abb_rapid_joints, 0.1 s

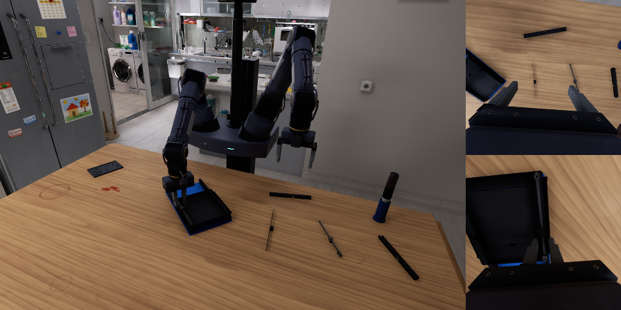R joints -36 76 -33 66 18 51 141, 563 3 61, 0 0 -100, 77 -63 0, 21. L joints 10 16 -15 99 -17 58 -14, 408 401 256, 0 0 -100, -2 100 0, 105. Torso joints 553. Base. Camera 1301 503 723, -83 -32 -46, -37 93 3
T_ROB_R: MoveAbsJ [-35.9,76.4,-33.0,66.3,17.9,50.5,141.4], vmax, fine, tool0;
T_ROB_R: g_MoveTo 21.3;
T_ROB_L: MoveAbsJ [9.8,15.6,-15.0,99.4,-16.7,58.4,-14.4], vmax, fine, tool0;
T_ROB_L: g_MoveTo 104.5;
Set_torso [552.7];
Set_base [0.0,0.0,0.0];

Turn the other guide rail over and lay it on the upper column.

T_ROB_R: MoveAbsJ [-37.2,73.1,-33.7,67.7,17.2,52.8,140.9], vmax, fine, tool0;
T_ROB_L: MoveAbsJ [14.0,21.3,-16.3,94.2,-13.9,56.5,-15.6], vmax, fine, tool0;
T_ROB_L: g_MoveTo 70.9;
